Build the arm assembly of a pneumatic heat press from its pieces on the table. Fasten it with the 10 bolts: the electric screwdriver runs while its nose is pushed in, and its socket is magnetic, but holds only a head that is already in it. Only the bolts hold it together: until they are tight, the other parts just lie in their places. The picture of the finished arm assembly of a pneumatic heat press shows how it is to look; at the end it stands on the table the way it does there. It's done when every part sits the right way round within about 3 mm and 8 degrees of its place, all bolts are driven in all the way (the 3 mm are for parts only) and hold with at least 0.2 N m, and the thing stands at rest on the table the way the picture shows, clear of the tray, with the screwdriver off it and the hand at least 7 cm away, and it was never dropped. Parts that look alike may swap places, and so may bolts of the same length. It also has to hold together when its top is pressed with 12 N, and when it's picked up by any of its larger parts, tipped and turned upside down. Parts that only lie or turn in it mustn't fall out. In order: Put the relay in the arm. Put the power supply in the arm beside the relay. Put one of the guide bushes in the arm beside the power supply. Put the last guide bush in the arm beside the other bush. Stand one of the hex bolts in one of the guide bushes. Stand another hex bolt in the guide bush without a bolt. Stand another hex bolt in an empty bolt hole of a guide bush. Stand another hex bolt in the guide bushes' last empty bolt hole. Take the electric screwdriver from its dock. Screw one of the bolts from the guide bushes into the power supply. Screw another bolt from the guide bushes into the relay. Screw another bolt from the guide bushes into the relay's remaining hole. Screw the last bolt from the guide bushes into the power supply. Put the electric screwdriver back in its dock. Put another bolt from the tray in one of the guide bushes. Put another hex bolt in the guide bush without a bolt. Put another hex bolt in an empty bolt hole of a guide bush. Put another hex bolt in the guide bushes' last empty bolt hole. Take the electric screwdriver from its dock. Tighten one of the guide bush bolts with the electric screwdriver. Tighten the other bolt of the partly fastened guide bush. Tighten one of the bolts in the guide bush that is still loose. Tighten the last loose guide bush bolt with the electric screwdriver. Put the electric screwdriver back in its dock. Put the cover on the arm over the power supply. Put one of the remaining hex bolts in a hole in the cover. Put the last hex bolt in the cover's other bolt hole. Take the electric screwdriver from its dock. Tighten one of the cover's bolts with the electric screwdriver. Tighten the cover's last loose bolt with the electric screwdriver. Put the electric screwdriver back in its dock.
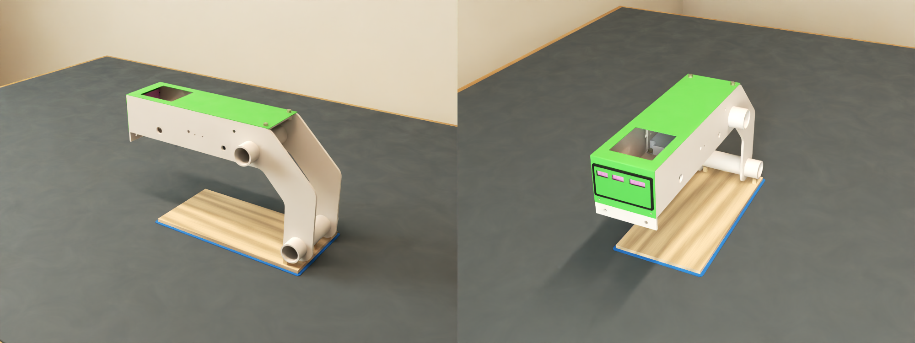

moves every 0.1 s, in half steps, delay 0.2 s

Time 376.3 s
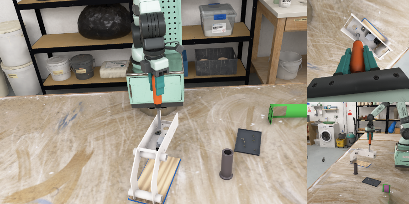C532 R494629468499600500538500408029e487523534

R500500500500556500500
R500500500500554500500
R500500500500552500500
R502500498500548500500
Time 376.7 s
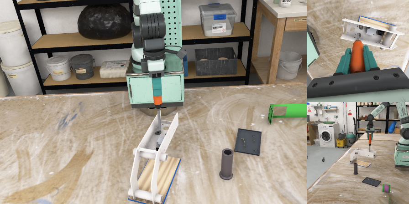C532 R494630468499600500497500400029e488523534

R502500498500542500500
R500500500500536500500
R500500500500534500500
R500500500500530500500
